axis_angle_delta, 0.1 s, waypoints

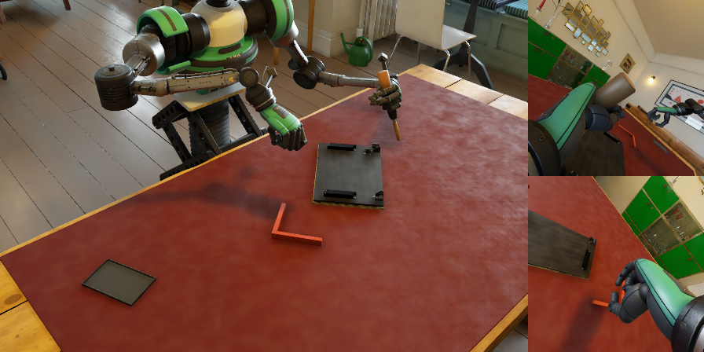R 532 -140 944, 0 0 -100, 92 39 0, 4, tips 18 33 107, 18 61 108, 7 44 74, -10 40 66, -21 39 60. L 514 232 960, -3 -100 -6, -91 5 -40, 0, tips 15 -50 121, 23 -43 123, 5 -46 123, -9 -33 63, -21 -36 65. Base. Camera 1412 -986 1720, -62 54 -58, 66 75 0

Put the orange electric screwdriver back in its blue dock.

right position: -0.1 -0.2 0.0; rotation: 0.98 0.19 0.01 0.6; gripper: 0.4; thumb: 0.0 0.0 0.0; index: 0.0 -0.1 0.0; middle: 0.0 0.0 0.0; ring: 0.0 0.0 -0.1; little: 0.1 0.0 -0.1
left position: -0.1 -0.2 0.1; rotation: 0.97 -0.25 -0.03 0.5; thumb: -0.6 -1.4 -0.8; index: -0.5 1.0 -0.6; middle: 0.0 1.2 -0.8; ring: 0.0 -0.4 -0.2; little: 0.0 -0.3 -0.7
base: 0.0 7.1 0.0
